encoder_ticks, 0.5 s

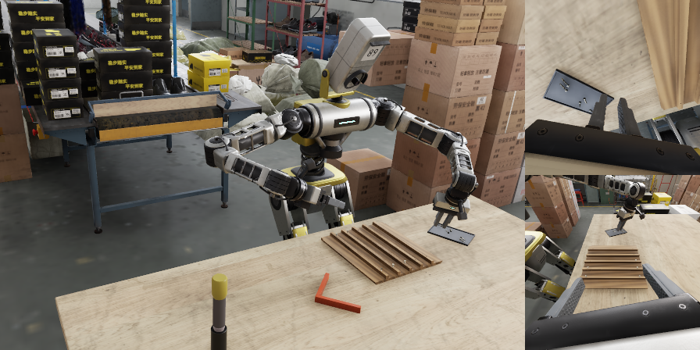R joints 36 80 -37 97 144 -78 84, 390 -282 242, 2 89 -46, 98 8 20, 100. L joints 72 32 -82 78 85 -104 4, 445 196 79, -34 11 -94, -64 -75 15, 20. Torso joints 386. Base. Camera 1439 -1162 897, -78 48 -39, 50 86 5
2462,2955,1626,3150,3683,1165,3009,100,2870,2415,1116,2937,3019,869,2098,20,386,0,0,2048

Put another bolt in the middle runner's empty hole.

2463,2955,1626,3150,3684,1165,3010,100,2908,2372,903,2723,3101,804,2117,20,385,0,0,2048
